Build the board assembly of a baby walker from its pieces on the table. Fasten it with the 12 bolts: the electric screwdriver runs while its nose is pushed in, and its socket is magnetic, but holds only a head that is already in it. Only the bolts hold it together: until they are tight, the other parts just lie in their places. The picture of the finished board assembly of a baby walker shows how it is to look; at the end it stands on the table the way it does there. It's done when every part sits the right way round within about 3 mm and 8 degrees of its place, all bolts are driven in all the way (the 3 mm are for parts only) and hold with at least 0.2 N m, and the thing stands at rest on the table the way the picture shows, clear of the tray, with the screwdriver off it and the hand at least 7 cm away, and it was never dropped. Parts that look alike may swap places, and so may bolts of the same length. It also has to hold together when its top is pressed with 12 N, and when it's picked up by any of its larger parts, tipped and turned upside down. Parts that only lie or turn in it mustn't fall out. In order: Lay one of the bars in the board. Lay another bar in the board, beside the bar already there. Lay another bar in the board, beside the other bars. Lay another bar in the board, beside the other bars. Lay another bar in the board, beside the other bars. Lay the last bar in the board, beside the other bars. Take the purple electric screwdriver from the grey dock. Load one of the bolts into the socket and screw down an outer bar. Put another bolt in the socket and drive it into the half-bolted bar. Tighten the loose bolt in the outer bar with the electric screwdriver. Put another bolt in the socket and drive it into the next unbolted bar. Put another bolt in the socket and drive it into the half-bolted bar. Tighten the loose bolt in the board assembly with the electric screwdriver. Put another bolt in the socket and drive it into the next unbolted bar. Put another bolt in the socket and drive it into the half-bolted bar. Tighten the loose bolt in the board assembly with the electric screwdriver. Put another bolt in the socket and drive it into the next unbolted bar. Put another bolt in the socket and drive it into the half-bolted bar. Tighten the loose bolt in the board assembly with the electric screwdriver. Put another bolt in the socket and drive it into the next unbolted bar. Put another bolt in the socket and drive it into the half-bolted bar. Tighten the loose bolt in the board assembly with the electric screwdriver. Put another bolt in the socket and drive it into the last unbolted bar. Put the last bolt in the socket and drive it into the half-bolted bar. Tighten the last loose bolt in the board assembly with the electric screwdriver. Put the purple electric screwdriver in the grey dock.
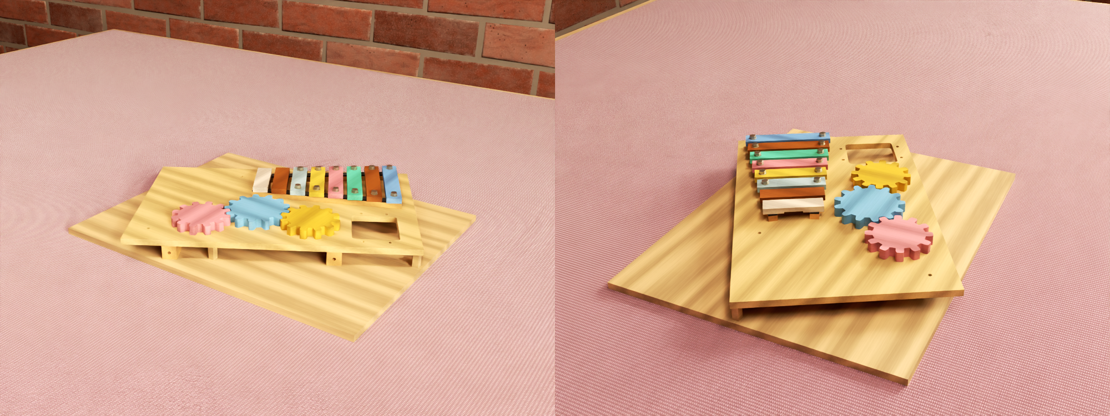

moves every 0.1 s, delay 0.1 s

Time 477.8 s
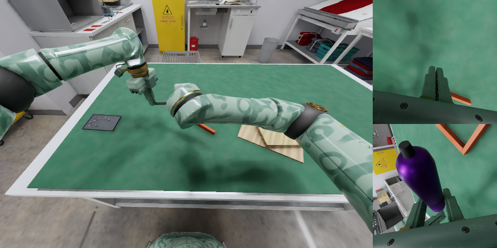C549 R496575341488560579509580441031e573557300 L465588352515599494541500591002e413533298 E500550

R500500500
hold
R500500500
hold
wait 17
R498500501
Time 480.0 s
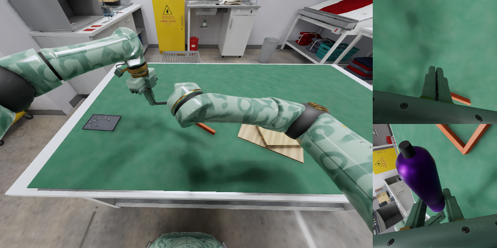C549 R496576341488560579509580441031e573557300 L465588352515599494541500591002e413533298 E500550

R497500502
R496500502
R496500502
hold
hold
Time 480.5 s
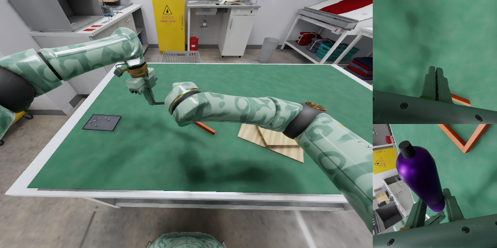C549 R494576342488561579510580440031e572557300 L464588352514599494541500591001e413533298 E500550

R500500500
R501499499
R501499499
R502499499
hold
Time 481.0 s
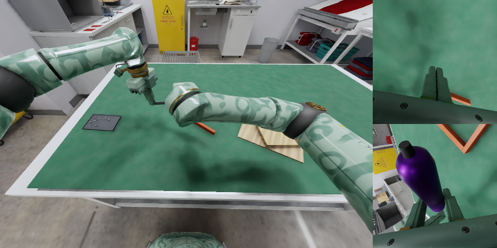C549 R495576341488560579509580441031e572557300 L465588352515599494541500591001e413533298 E500550

hold
hold
hold
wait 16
R501499499
R502498498
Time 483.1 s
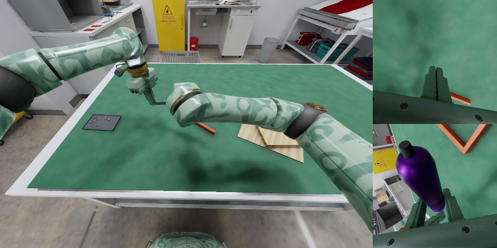C549 R495576341488560579509580441031e573557300 L465588352515599494541500591001e413533298 E500550

hold
hold
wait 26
R500498499
R500499499
R501500501
